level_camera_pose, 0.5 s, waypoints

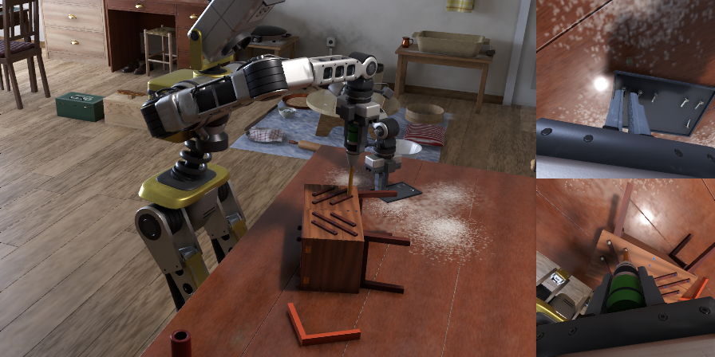R 236 586 1510, 0 100 0, 58 0 -81, 37. L 383 866 1838, 0 100 0, 89 0 46, 9. Base. Camera 885, 1 41 91, 100 -2 0
R559647627500600500558500419037 L596716710500600500589500546009 B500500500

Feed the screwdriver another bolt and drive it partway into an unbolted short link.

R559648628500600500558500419000 L596717710500600500589500546009 B499500500
